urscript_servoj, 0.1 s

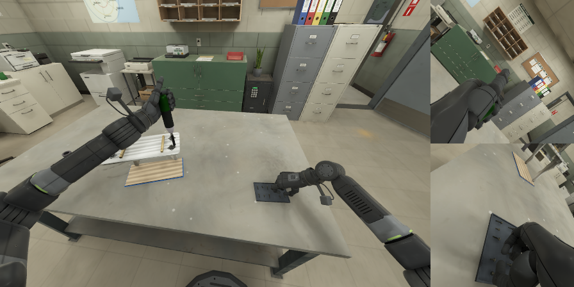R joints 39 45 -38 87 84 -71 -61, 481 -234 784, 7 -1 -100, 18 98 0, 3, tips 18 33 107, 18 60 108, 6 43 74, -10 40 66, -21 39 60. L joints 51 59 -41 115 13 -28 148, 580 202 1173, 55 -84 6, -83 -55 -6, 0, tips 65 -95 79, 22 -45 81, 5 -43 80, -11 -40 79, -29 -49 79. Torso joints 279. Base. Head 7 38. Camera 104 12 1377, 75 10 -65, 13 -99 -1
servoj([0.6773, 0.7788, -0.6704, 1.5135, 1.4677, -1.2428, -1.0710]) # right
rq_move(246) # right
set_thumb([0.018, 0.033, 0.107]) # right
set_index([0.018, 0.060, 0.108]) # right
set_middle([0.006, 0.043, 0.074]) # right
set_ring([-0.010, 0.040, 0.066]) # right
set_little([-0.021, 0.039, 0.060]) # right
servoj([0.8946, 1.0325, -0.7108, 2.0138, 0.2250, -0.4927, 2.5756]) # left
rq_move(255) # left
set_thumb([0.065, -0.095, 0.079]) # left
set_index([0.022, -0.045, 0.081]) # left
set_middle([0.005, -0.043, 0.080]) # left
set_ring([-0.011, -0.040, 0.079]) # left
set_little([-0.029, -0.049, 0.079]) # left
set_torso([0.279])
set_base([0.000, 0.000, 0.0000])
set_head([0.1288, 0.6587])

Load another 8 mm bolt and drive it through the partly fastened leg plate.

set_thumb([0.018, 0.034, 0.107]) # right
set_little([-0.021, 0.039, 0.059]) # right
servoj([0.9026, 1.0338, -0.7192, 2.0098, 0.2332, -0.4934, 2.5675]) # left
rq_move(254) # left
set_thumb([0.064, -0.096, 0.080]) # left
set_index([0.022, -0.046, 0.077]) # left
set_middle([0.005, -0.044, 0.075]) # left
set_ring([-0.011, -0.040, 0.076]) # left
set_little([-0.029, -0.048, 0.078]) # left
set_base([0.000, 0.000, 0.0001])
